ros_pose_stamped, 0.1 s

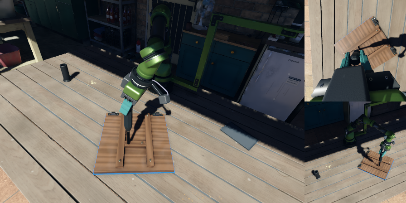R 471 141 221, 8 -36 -93, -97 -23 0, 29. Camera 792 431 593, -67 -40 -62, -57 82 8
pose: {position: {x: 0.4712, y: 0.1412, z: 0.2206}, orientation: {x: 0.771, y: -0.610, z: 0.146, w: 0.115}}
gripper: {position: 0.0290}

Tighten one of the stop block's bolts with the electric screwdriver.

pose: {position: {x: 0.4712, y: 0.1412, z: 0.2151}, orientation: {x: 0.769, y: -0.612, z: 0.145, w: 0.115}}
gripper: {position: 0.0000}
